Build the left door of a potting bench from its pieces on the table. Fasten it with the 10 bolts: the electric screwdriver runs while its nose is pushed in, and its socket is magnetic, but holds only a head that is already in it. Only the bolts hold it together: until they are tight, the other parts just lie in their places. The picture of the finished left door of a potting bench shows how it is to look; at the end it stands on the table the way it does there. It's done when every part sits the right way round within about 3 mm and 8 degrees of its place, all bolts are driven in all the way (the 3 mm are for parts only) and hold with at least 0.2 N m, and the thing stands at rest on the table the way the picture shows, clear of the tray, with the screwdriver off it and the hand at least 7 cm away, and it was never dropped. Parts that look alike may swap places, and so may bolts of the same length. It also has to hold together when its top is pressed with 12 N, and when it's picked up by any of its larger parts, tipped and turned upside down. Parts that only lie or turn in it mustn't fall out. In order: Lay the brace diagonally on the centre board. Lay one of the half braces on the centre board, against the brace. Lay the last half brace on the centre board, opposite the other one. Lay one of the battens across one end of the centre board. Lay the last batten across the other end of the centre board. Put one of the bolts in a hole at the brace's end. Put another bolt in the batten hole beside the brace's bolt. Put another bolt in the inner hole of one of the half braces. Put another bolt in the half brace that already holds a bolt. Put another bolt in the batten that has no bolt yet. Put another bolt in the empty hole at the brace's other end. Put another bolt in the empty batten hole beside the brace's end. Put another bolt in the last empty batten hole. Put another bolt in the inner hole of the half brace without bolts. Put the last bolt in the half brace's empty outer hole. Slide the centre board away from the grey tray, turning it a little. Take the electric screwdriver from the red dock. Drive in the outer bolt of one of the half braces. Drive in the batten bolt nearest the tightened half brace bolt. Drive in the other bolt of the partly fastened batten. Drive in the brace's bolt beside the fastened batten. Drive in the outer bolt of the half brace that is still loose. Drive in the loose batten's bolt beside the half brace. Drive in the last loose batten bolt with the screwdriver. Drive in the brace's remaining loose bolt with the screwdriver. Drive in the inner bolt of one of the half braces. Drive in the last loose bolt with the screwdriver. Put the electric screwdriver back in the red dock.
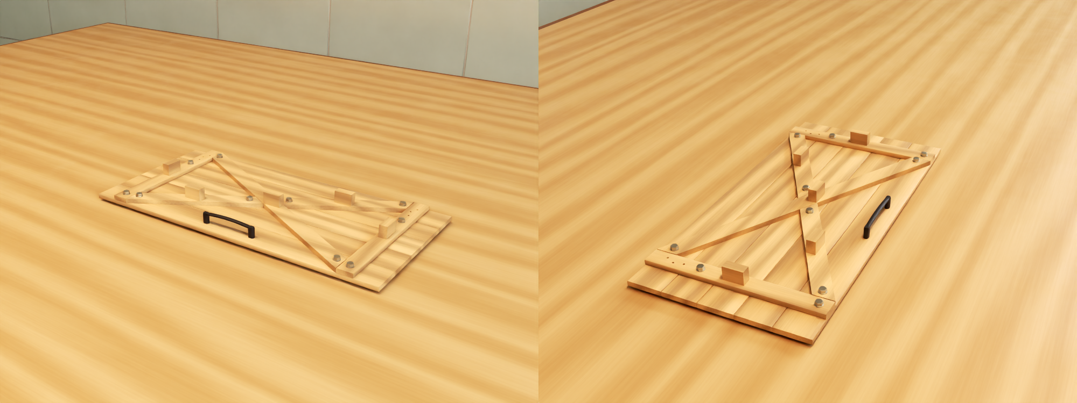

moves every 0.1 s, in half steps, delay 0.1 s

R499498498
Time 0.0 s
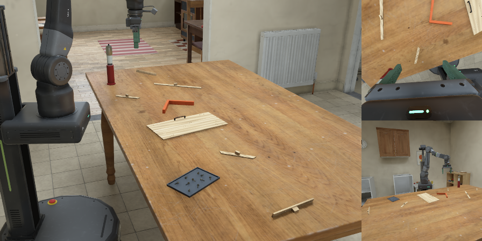C523 R448599701500600500504500400110e390500641

hold
hold
R499500498
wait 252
R499498498500500500460
R503502503500496500460
R510508509500488500460
R521520525500476500460
R531532540500464500460
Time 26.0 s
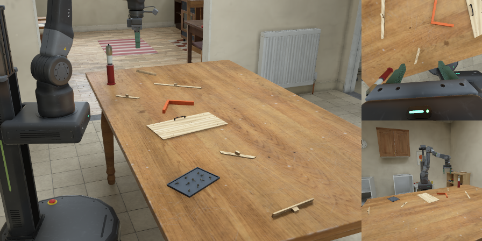C523 R450600702500600500511500401076e391501643

R539544552500452500471
R547552558502442499500
R550556561502438499500
R552558565500438500500
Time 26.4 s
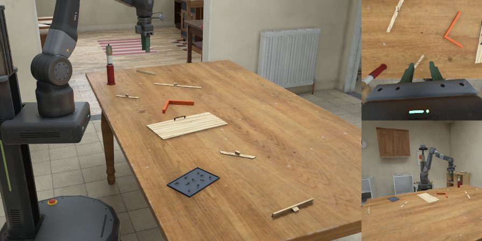C523 R459610714500600500547500412040e399506655

R551558569500438500500
R549556570502438499500
R548554566502438499500
R549552564502440499500
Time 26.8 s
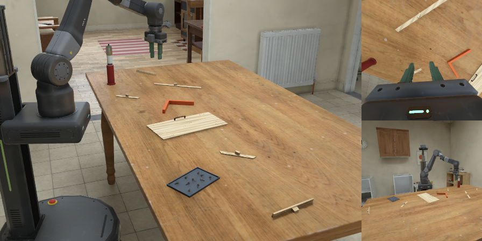C523 R470623730500600500581499442040e410518671

R548552562502440499500
R548554562502438499500
R548554562502438499500
R547552564502440499500
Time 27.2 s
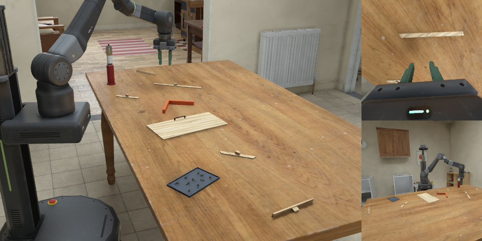C523 R481635744501600500599499484040e420533684

R541552558501446497500
R533556546501456497500
R521552531502470499500
R511546515502484499500
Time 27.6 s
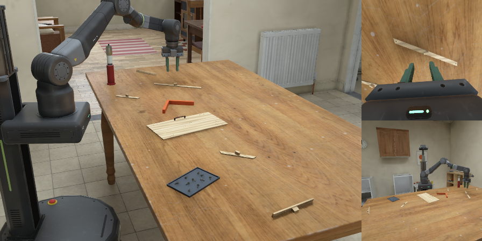C523 R489647756501600500598499521040e427551694

R504534505502492499500
R501524502
R500512500
hold
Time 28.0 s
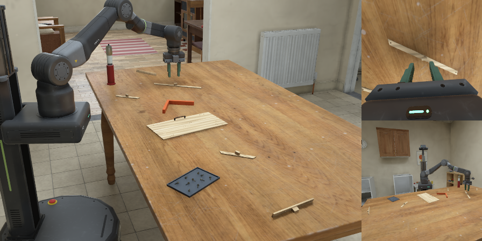C523 R491654757501600501597499526040e429558697

hold
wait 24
R499500498500500500491
R500504500
R502512499
